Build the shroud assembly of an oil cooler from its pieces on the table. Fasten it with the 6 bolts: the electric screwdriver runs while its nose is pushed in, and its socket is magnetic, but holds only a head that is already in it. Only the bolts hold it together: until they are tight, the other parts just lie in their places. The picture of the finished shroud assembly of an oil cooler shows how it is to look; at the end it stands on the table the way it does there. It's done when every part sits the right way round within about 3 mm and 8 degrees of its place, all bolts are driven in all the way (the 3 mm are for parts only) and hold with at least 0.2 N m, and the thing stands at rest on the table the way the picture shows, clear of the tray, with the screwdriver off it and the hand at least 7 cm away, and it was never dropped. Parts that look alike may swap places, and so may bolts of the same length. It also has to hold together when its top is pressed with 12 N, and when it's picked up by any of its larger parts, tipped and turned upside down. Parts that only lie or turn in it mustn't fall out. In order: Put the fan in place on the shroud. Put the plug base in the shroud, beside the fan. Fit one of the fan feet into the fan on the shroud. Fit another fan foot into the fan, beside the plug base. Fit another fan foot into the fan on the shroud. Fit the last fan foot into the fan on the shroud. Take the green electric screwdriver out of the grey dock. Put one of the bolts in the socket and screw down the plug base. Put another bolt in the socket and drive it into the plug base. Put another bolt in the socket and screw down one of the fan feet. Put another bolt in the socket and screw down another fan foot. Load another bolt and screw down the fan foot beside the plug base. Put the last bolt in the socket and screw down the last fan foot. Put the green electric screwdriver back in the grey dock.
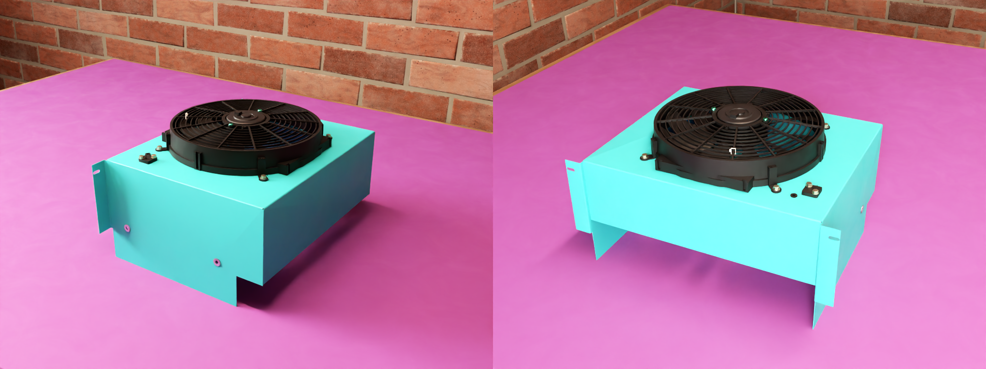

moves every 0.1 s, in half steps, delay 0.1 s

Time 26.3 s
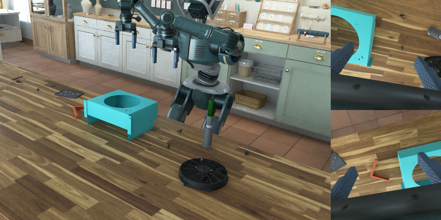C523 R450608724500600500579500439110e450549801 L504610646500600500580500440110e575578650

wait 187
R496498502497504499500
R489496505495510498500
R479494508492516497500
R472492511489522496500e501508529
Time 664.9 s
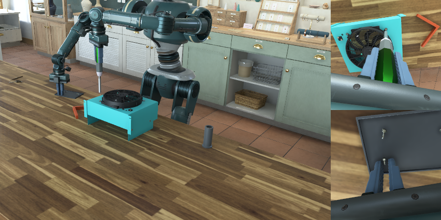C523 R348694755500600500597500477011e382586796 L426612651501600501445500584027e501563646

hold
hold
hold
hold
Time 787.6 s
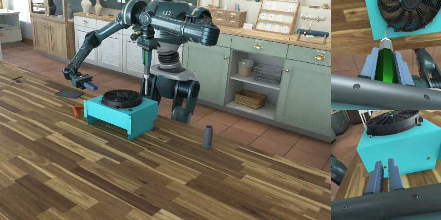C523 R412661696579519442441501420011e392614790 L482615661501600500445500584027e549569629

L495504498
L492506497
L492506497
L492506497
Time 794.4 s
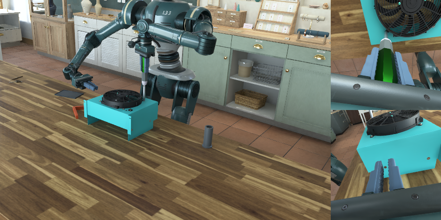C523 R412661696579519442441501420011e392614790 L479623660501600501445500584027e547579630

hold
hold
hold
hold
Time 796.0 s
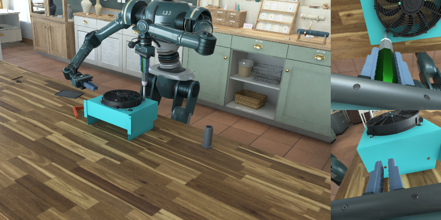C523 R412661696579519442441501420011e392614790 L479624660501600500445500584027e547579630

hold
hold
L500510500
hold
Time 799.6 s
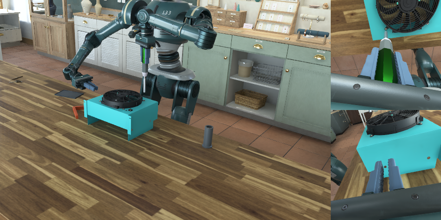C523 R412662696579519442441502419011e392614790 L480612660501600501445500584027e546572629

hold
hold
hold
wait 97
L508500494
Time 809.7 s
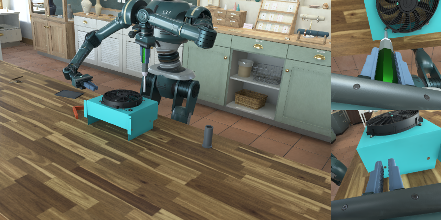C523 R412661696579519442441501420011e393614790 L479612660501600500445500584027e546572629

L525502483
L546504471
L566506461
L576508456
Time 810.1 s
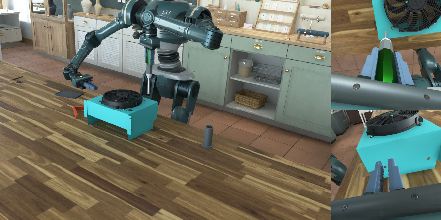C523 R412661696579519442441502420011e393614790 L487613656501600500445500584027e553572630

L581508452
L582508449
L581508447
L583506446
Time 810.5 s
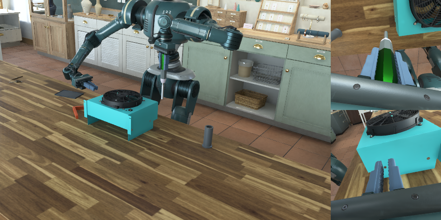C523 R412661696579519442441501420011e393614790 L504615645501600501445500584027e575574634

L584506448
L584504448
L585506450
L585506450
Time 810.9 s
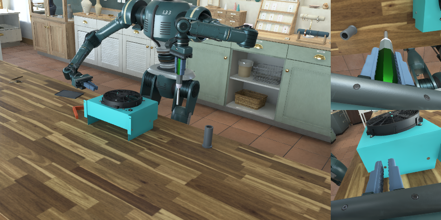C523 R412661696579519442441501420011e393614790 L523617633500600501445499584027e594573645

L581504447
L581506447
L580510450
L579514452
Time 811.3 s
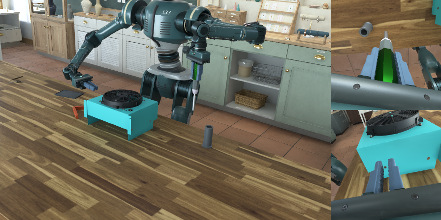C523 R412661696579519442441501420011e393614790 L541619622500600501445499584027e606570656

L578518455e525500532
L567520463
L546516471
L525510483
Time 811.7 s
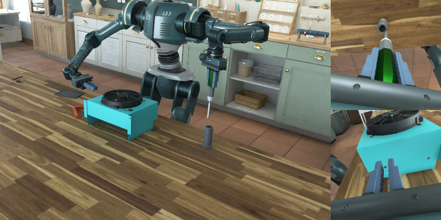C523 R412661696579519442441502420011e392614791 L557623613500600501445499584027e612570663

hold
L502500499
L500498500
hold
hold
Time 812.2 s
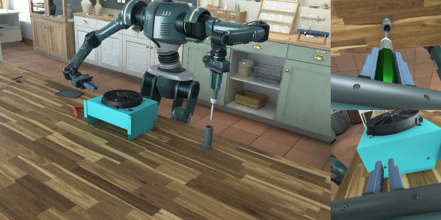C523 R412661696579519442441501420011e392614791 L559624611500600501445499584027e613569664

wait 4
L497506499
L494524496
L491540495
L492546497
L496546500
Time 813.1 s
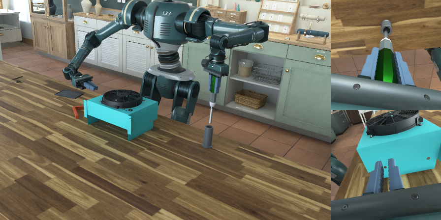C523 R412661696579519442441501420011e392614791 L558629611500600501445499584027e612570663

L498546501
L500546500
L501546502
L498544501
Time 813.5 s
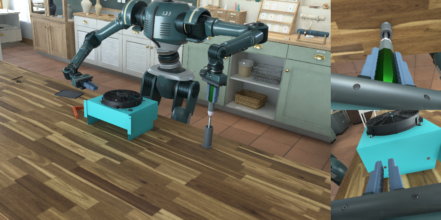C523 R412661696579519442441501420011e392614791 L557640611500600501445499584027e611571662

L497544499
L497542499
L500540500
L500530500
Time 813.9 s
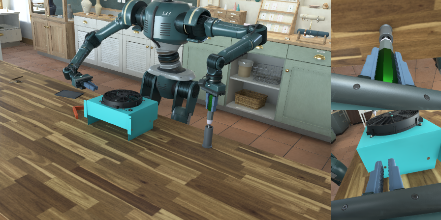C523 R412661696579519442441502420011e392614791 L557650611500600501445499584027e609572659

hold
L500500500
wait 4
L502500499
hold
L503502501
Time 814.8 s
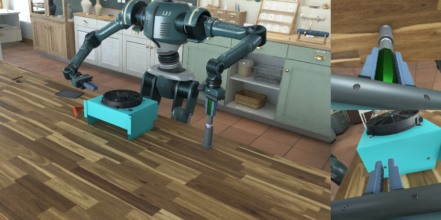C523 R412661696579519442441501420011e392614791 L557655611500600501445499584027e609573659

L500498500
hold
hold
hold
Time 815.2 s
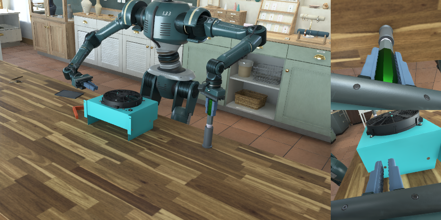C523 R412661696579519442441501420011e392614791 L557655611500600501445499584027e609573659

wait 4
L500500500500500500529
hold
hold
hold
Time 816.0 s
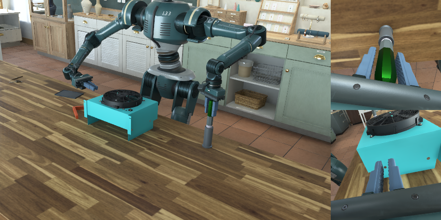C523 R412661696579519442441501420011e392614791 L557655611500600501445499584041e609573659

hold
hold
L500496500
L502484499
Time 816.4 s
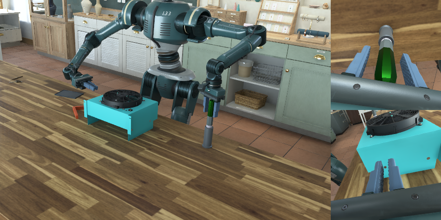C523 R412661696579519442441501420011e392614791 L557655611500600501445499584056e609573659

L502470499
L500454500
L499442503
L499438503
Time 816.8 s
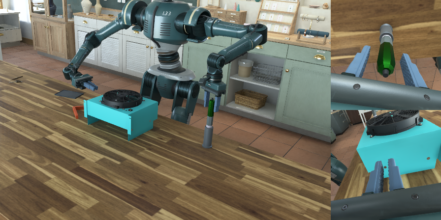C523 R412661696579519442441501420011e392614791 L557647611500600501445499584056e610572660

L499438503
L498442501
L498446501
L500454500
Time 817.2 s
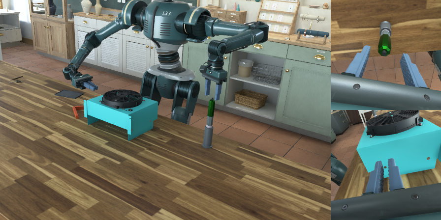C523 R412661696579519442441501420011e392614791 L557633611500600501445499584056e611570662

L500466500
L500484500
hold
hold
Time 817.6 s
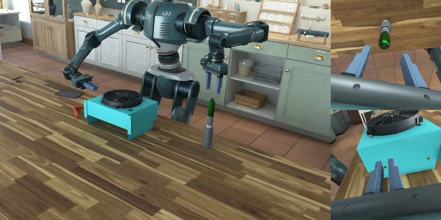C523 R412661696579519442441501420011e392614791 L557627611500600501445499584056e612569663

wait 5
R496498502
R486490511
R473482522
R468480527
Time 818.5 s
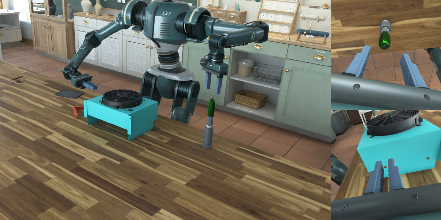C523 R411660697579519442441501420011e392613791 L557627611500600501445499584056e612569663

R473484522
R484490512
hold
hold
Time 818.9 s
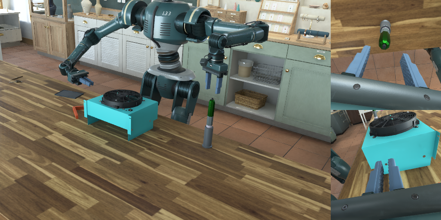C523 R405657702579519442441501420011e391610794 L557627611500600501445499584056e612569663

hold
hold
hold
hold
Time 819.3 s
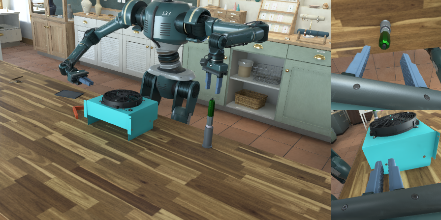C523 R405657702579519442441501420011e391610794 L557627611500600501445499584056e612569663

hold
hold
hold
hold
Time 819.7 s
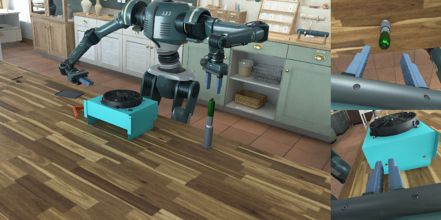C523 R405657702579519442441501420011e391610794 L557627611500600501445499584056e612569663

done
